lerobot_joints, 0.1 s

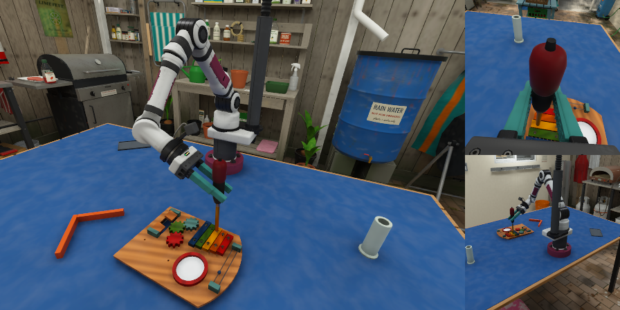R joints 9 39 107 41 83 12, 391 150 166, 0 86 -50, 100 0 0, 29. Camera 786 292 485, -85 -28 -46, -34 94 7
{"j1.pos": 8.6, "j2.pos": 39.3, "j3.pos": 106.5, "j4.pos": 41.3, "j5.pos": 82.8, "j6.pos": 12.4, "grip.pos": 36}

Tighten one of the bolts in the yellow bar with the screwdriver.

{"j1.pos": 8.6, "j2.pos": 39.4, "j3.pos": 106.5, "j4.pos": 41.4, "j5.pos": 82.7, "j6.pos": 12.3, "grip.pos": 24}
